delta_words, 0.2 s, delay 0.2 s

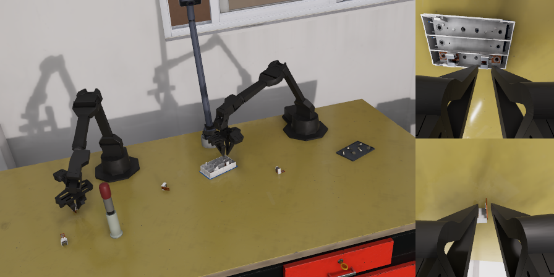R -646 1064 1427, -27 93 25, -67 0 -75, 17. L -24 1016 1663, -1 100 0, 83 1 56, 18. Camera 1095, -5 49 87, 99 10 0

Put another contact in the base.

R left 4 down 12 away 3 L up 8 tipaway 0 open 1
